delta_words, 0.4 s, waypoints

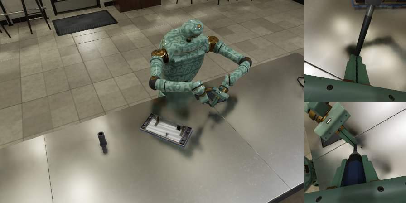R 337 1024 1102, 44 82 36, 24 28 -93, 30. L 406 1133 1158, -53 73 -44, -64 0 77, 2. Base. Camera 1192, -2 68 73, 100 2 0

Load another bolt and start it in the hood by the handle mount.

R right 0 tipaway 0 close 30 L right 0 tipaway 0 open 13 B500500500
